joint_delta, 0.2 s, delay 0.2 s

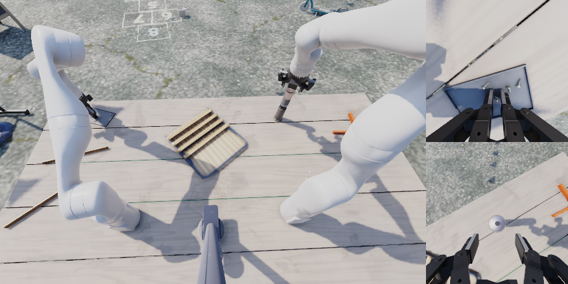R joints 16 10 13 112 18 39 133, 512 -362 253, 36 -21 -91, -51 -86 0, 63. L joints -9 59 41 77 -46 60 -83, 583 605 31, 6 -4 -100, 60 80 0, 10. Camera -92 -3 811, 52 -2 -85, -4 -100 0

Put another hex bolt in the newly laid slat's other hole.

L498502497499501498509500
